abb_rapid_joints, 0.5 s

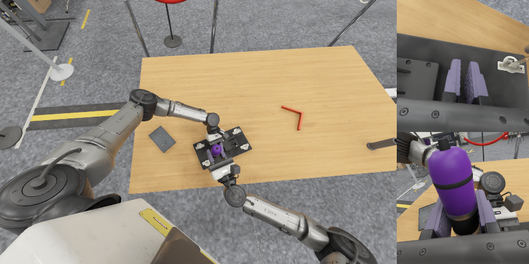R joints 49 34 -102 128 -54 -43 -83, 345 48 987, 55 83 2, 83 -55 0, 36. L joints 57 28 -97 79 127 -56 81, 419 34 804, -46 -68 -57, -83 55 1, 11. Torso joints 391. Base. Head 34 68. Camera 206 31 1514, 30 20 -93, 56 -83 0
T_ROB_R: MoveAbsJ [48.8,33.9,-101.5,128.1,-53.7,-43.3,-83.4], vmax, fine, tool0;
T_ROB_R: g_MoveTo 35.8;
T_ROB_L: MoveAbsJ [57.0,28.2,-96.6,79.1,127.3,-56.0,80.6], vmax, fine, tool0;
T_ROB_L: g_MoveTo 11.0;
Set_torso [390.9];
Set_base [0.0,0.0,0.0];
Set_head [33.9,68.5];

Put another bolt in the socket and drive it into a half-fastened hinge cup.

T_ROB_R: MoveAbsJ [50.0,33.9,-101.4,128.5,-52.4,-43.5,-83.6], vmax, fine, tool0;
T_ROB_R: g_MoveTo 0.4;
T_ROB_L: MoveAbsJ [63.0,33.6,-95.7,87.8,120.8,-57.0,74.5], vmax, fine, tool0;
T_ROB_L: g_MoveTo 9.2;
Set_base [0.1,0.1,0.0];
